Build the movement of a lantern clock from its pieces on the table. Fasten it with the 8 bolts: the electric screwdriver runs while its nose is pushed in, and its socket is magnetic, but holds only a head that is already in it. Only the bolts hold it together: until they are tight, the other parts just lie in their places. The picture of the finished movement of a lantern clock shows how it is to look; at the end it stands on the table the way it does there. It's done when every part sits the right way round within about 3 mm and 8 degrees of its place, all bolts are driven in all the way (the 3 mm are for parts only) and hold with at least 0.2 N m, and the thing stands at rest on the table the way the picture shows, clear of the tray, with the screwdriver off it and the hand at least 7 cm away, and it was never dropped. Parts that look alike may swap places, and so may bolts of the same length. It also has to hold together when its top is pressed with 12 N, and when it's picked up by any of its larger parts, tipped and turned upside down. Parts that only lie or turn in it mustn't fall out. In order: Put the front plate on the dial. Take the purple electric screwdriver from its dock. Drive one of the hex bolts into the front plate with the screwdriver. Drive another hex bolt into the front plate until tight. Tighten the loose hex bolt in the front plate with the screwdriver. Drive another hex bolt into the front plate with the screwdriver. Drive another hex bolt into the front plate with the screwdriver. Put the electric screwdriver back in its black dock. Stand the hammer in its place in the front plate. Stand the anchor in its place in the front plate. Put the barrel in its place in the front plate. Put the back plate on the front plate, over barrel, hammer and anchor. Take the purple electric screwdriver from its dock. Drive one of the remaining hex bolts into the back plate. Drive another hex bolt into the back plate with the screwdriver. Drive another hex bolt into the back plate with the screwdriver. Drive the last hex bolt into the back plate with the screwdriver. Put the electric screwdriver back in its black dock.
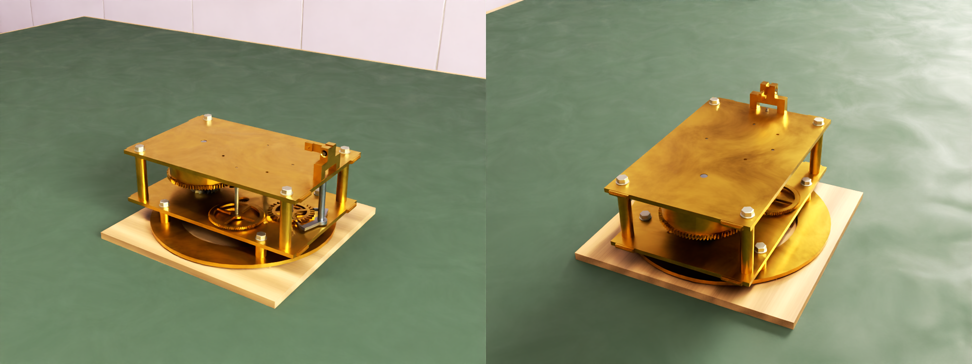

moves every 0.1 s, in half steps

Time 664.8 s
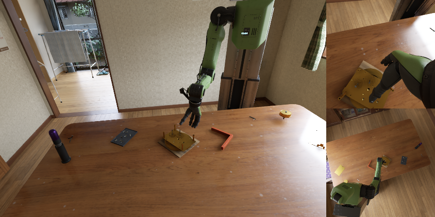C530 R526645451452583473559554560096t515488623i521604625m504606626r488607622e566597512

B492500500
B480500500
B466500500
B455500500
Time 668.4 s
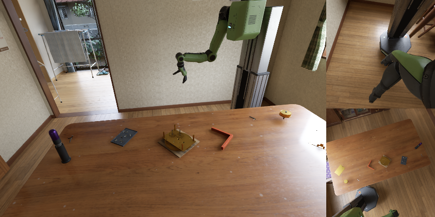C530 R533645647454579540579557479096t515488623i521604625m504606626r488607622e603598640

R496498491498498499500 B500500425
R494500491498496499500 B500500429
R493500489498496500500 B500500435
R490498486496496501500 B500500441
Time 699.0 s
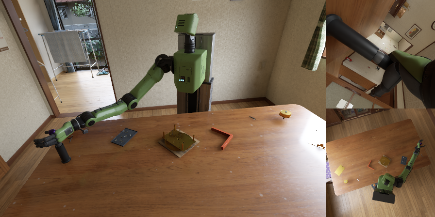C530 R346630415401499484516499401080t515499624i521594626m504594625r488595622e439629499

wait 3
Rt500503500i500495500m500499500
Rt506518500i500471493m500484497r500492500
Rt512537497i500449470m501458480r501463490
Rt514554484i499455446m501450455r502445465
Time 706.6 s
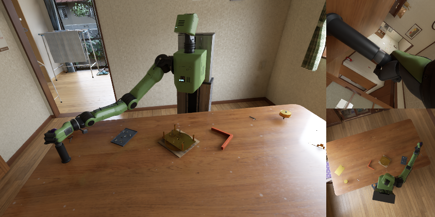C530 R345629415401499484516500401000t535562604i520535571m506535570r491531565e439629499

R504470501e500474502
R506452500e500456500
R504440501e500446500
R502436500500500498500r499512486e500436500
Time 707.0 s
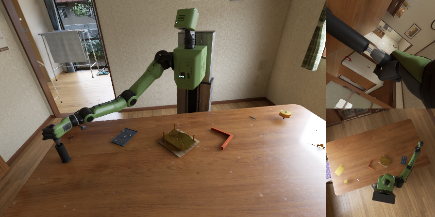C530 R346621415401499484516499401000t535562604i520535571m506535570r491531564e439622499

R502432500e500428500
R502430500e502422500
R502432501e502416501
R502438501e504416501
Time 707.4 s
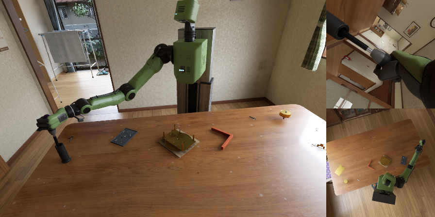C530 R345607415401499485515499401000t535562604i520535571m506535570r491531564e438610499

R502448501e505420503
R502460501r499512487e505428503
R504474501e505442503
Rm500508485e505460503
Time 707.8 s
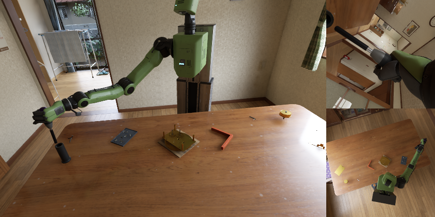C530 R345598415401499484516499401000t535562604i520535571m506535570r491531564e438601499

Ri501511486
hold
R502500500
hold
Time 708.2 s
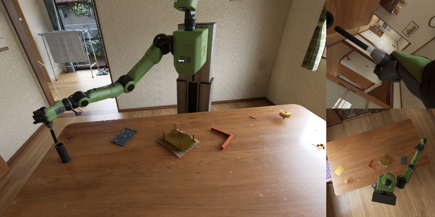C530 R345599415401499484516499401000t535562604i520535571m505535570r491531564e439598499

Rr499512488
hold
hold
hold
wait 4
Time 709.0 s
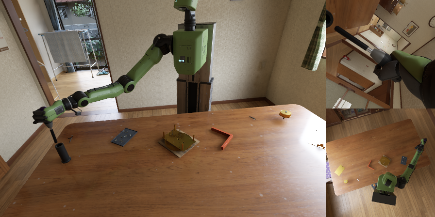C530 R345598415401499484516499401000t535562604i520535571m505535570r491531564e439598499

Rm500508486r499512489
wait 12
Rr499512490
hold
hold
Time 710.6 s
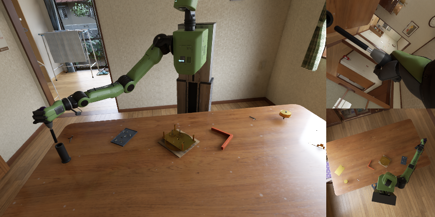C530 R345598415401499484516499401000t535562604i520535571m505535571r491531564e439598499

hold
Ri501510485m500507485
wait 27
Rr498512489
hold
hold
hold
hold
Rm500507484r499512490
hold
hold
hold
hold
hold
hold
hold
Rm500508485r499512490
hold
hold
hold
hold
hold
hold
hold
hold
hold
hold
hold
hold
hold
hold
hold
hold
hold
hold
Rm501508486
Rr500512490
hold
hold
hold
hold
Rm500508485r499512490
hold
hold
Rr498512490
hold
hold
hold
Rm500508485
Ri501510484
hold
hold
hold
hold
hold
Ri501510485
hold
hold
hold
hold
hold
hold
hold
Rr499512491
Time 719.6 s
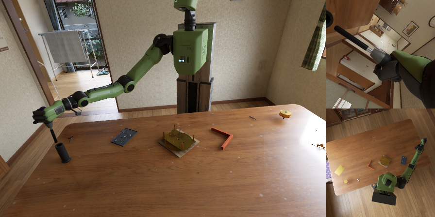C530 R345598415401499484516499401000t535562604i520535571m506535570r491531564e439598499

hold
Rm499508485
hold
hold
hold
Rr500512490
Rm500508485
hold
Rr499512490
hold
Rm500508485
hold
hold
hold
Rm501508485
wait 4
R502498501
R503500505496498501500r498512490
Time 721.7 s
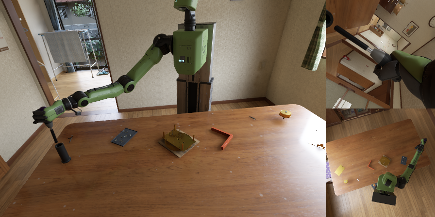C530 R345598415401499484516499401000t535562604i520535571m506535570r491532564e439598499

R506500515493496504500m500508485
R507498527487494507500
R510496541484490510500
R516496554481484513500
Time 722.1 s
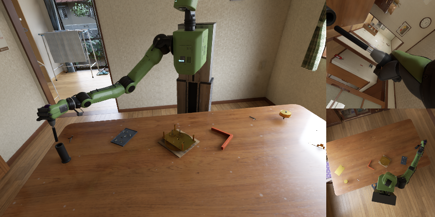C530 R347598421403491479522490403000t535562604i520535571m506535570r491532564e438602506

R521498565479480516500
R525502572480474518500
R529504579486470516500
R532504583491468513500r499512490
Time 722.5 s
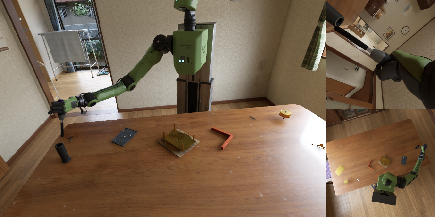C530 R352598436410477463542482411000t535562604i520535571m506535570r491532564e436607526

R532502583495466512500
R531504581501464510500m500508486
R532504576504464509500
R533504572510464506500
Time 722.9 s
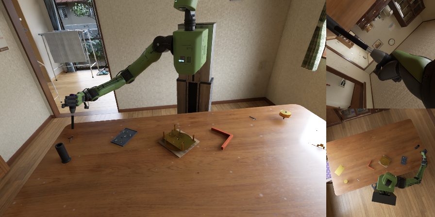C530 R359599451425471441565487425000t535562604i520535571m506535570r491532564e432602547

R531504571514464505500
R530504569515466502500
R527504565517466502500
R526502561519468501500i501511486
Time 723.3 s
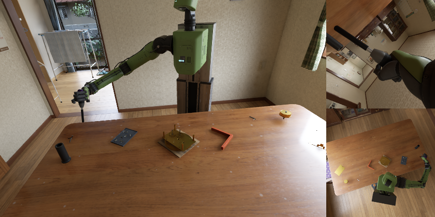C530 R366601464443478421582495442000t535562604i520535571m506535570r491532564e428591560

R524500560520470499500
R523498558522470496500
R522496554522472496500
R521496548522474496500
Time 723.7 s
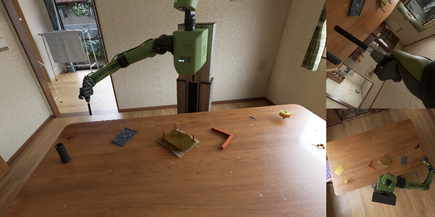C530 R372602475461492408592501461000t535562604i519536571m506535570r491532564e425579567

R519498541520478497500r500512490
R515500533518482497500m499508486
R510500524514488497500
R506498515508492498500i502510485r499512490
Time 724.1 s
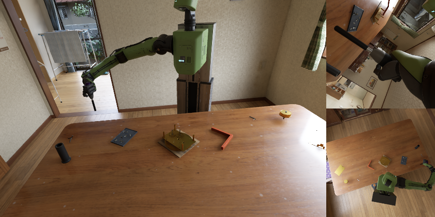C530 R375602481472503404596502472000t535562604i519536571m505535570r491532564e423570569

R504498509504496499500m500508486
hold
R500498500502500500500
hold
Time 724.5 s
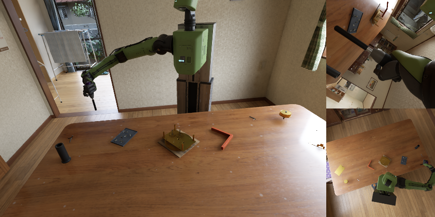C530 R375602481473504404596502473000t535562604i520536571m505535570r491532564e422569569

hold
hold
R502498500502500501500
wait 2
Ri501510485 B499500502
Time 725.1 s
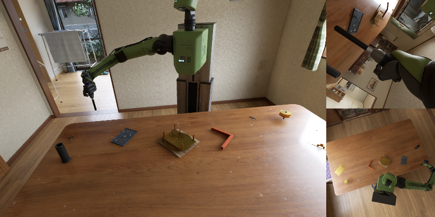C530 R375602481473504404596503473000t535562604i520536571m505535570r491532564e422569569

R505498495r498512490 B497500507
R513494484502498500500m500508486 B493500516
R522492474 B489500525
R529490468502498500500 B485500534
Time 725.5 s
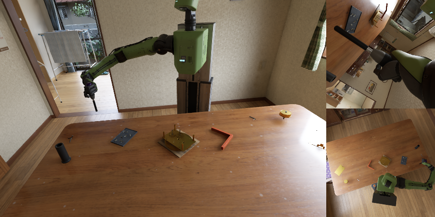C530 R381602474478504403598503478000t535562604i520536571m505535570r491532564e422568566

R533490467502496500500 B482499542
R534490471r499512490 B479499550
R532490473500496502500 B476499556
R529492478 B473498561
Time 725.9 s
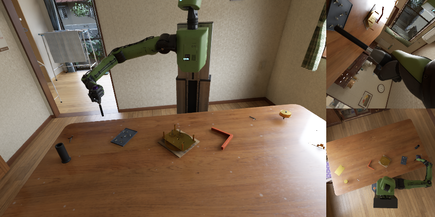C530 R401600454494504400600504494000t535562604i520536571m505535570r491532563e421567557

R527492483 B471498568
R528490487502498500500 B468498572
R524492490 B466498576
R523494494502498501500 B465497581
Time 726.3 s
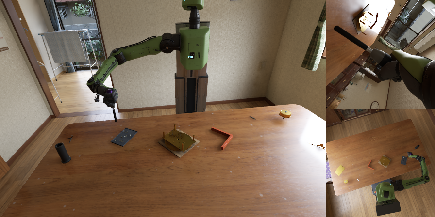C530 R431599436516505401599504516000t535562604i520536571m505535570r491532563e423566543

R522494496 B464497584
R517494496502498500500 B463497583
B463497584
R504496501500498500500 B463497585
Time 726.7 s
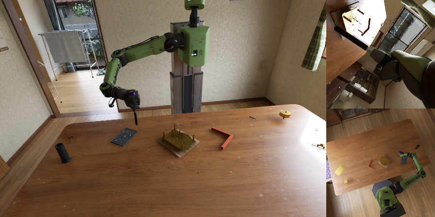C530 R467598426541505409591504541000t535562604i520536571m505535570r491532563e430565527

R504498501 B463497584
R500500500m501508487 B464497582
R494498500 B465497580
R489500499 B467497576
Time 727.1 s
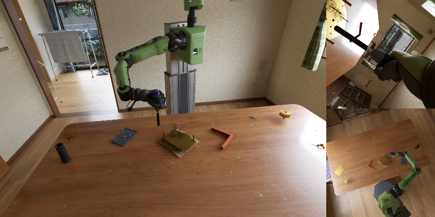C530 R500598425563505422578504563000t535562604i520536571m506535570r491532563e440566514

R487502497500502502500m500508487 B469497571
R483504496 B471498565
R478506493502504500500 B473498559
R473506492r500512491 B476498554
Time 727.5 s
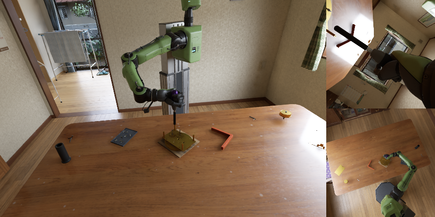C530 R523599429576505435565504576000t535562604i520536571m506535570r491532563e449566506

R473504490 B479498548
R472506487500502502500 B483499539
R467506484500504500500r499512491 B486499531
R464506487502504500500 B490499523
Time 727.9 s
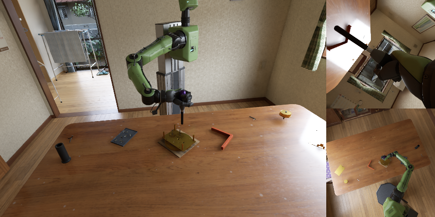C530 R532600431582504443557504582000t535562604i520536571m506535570r491532563e456567502

R462506489502504500500 B494499516
R462506487
R464506487500504502500
R470506489
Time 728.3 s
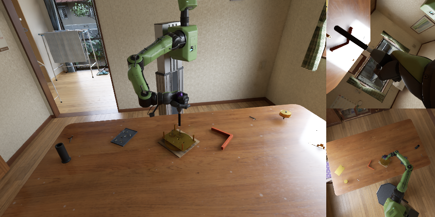C530 R527602429582504443557503582000t535562604i520536571m506535570r491532563e458568502

R482500494500502500500
R491500498r498512491
R498498499m499508488
R498500500
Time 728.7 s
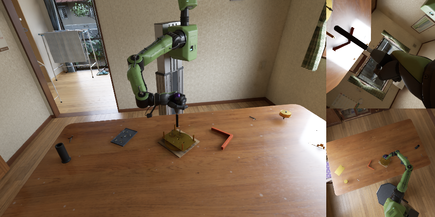C530 R525602428582504442558503582000t535562604i520536571m506535570r491532563e458569502

hold
hold
R500498500
R500498502
hold
Rm500508487
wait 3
Rm501508488
hold
Rr499512490
hold
hold
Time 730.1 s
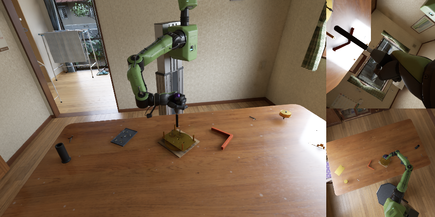C530 R524602429582504443557503582000t535562604i520536571m505535570r491532563e458569502

hold
hold
hold
Rm500508487
hold
hold
hold
hold
Rm499508488
hold
hold
hold
hold
Ri502510486
Rm500508487r500512491
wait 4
Rr499512491
hold
Rm500508487
hold
Rr498512490
hold
hold
hold
Ri501510485
hold
hold
R499496502
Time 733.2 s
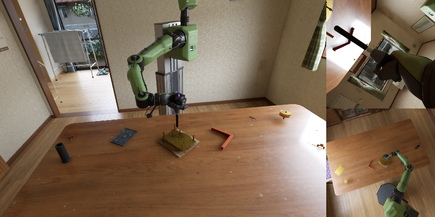C530 R525602428582504443557503582000t535562604i520536571m505535570r491532563e458569502

R495492505500496500500
R486486510500490500500
R478478512500486502500
R476474510500486502500m501508488r499512491
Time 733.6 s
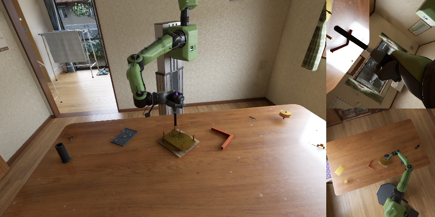C530 R522600430585504448552503585000t535562604i520536571m505535570r491532563e458567501

R482478511500490502500
R490486509500494502500
R495492505
hold
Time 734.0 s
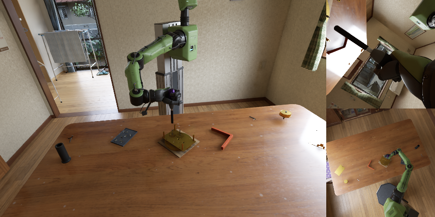C530 R519597432588504452548503588000t535562604i520536571m506535570r491532563e458564500

hold
Rm500508487
hold
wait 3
R500502500m499508487
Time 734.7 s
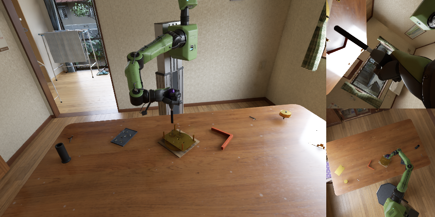C530 R519597432588504452548503588000t535562604i520536571m506535570r491532563e458564501

R500514500e502522500
R500532500e501540498
R501546498e501554498
R501550498e502556500
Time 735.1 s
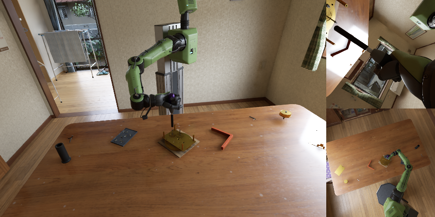C530 R519604432588504452548503588000t535562604i520536571m505535570r491532563e458571500

R500552500e500558500
R500546502e501554498
R500534500m500508488e501542498
R502516500
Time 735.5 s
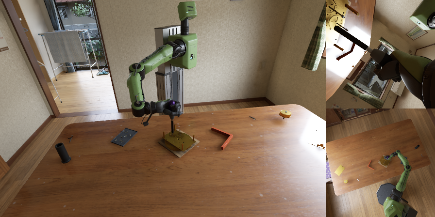C530 R519613432588504452548503588000t535562604i520536571m505535570r491532563e458581501

hold
hold
hold
hold
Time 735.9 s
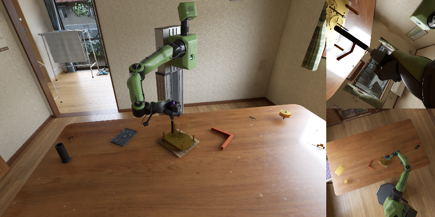C530 R519613432588504452548503588000t535562604i520536571m505535570r491532563e458581500

Rm501508487
hold
hold
hold
hold
hold
hold
Rm500508487
hold
hold
hold
Rr499512490
Rm499508488
hold
hold
hold
hold
hold
hold
Rm500508487
hold
hold
hold
hold
hold
Rm501508488
hold
hold
hold
hold
hold
hold
Rm500508488
Rr499512491
hold
hold
Rm499508487
hold
hold
hold
hold
hold
hold
Rm500508488
hold
hold
hold
hold
hold
hold
Rm501508487
hold
hold
hold
hold
hold
Rm500508488
hold
hold
hold
hold
hold
hold
Rm499508487
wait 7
Rm500508488r498511490
hold
hold
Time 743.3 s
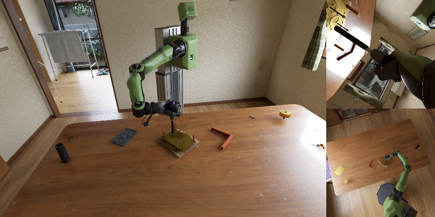C530 R519613432588504452548503588000t535562604i520536571m506535570r490532563e458581500

hold
hold
hold
Ri502510486m501508488r499512491
hold
hold
hold
hold
hold
hold
Rr499512491
Rm500508488
hold
hold
hold
Rm499508487
hold
hold
Ri501510485
Rr499512490
hold
hold
hold
Rm500508488
hold
hold
hold
hold
hold
Rm501508487
hold
hold
hold
hold
hold
Rm500508488
hold
hold
hold
hold
hold
hold
Rm499508488
hold
hold
hold
Rr499512491
hold
hold
hold
Rm500508488
hold
hold
hold
hold
Rm501508487
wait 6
Rm500508488
hold
hold
hold
hold
hold
Rm499508487
hold
hold
hold
hold
hold
R500498500
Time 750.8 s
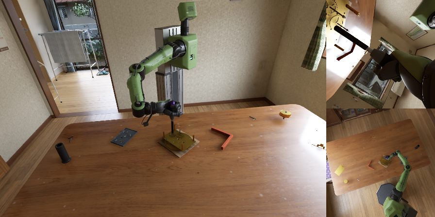C530 R519613432588504452548503588000t535562604i520536571m505535570r491532563e458581500

R498498492502504500500m500508488
R493498481502510500500
R486498462500520502500
R480498445500528502500
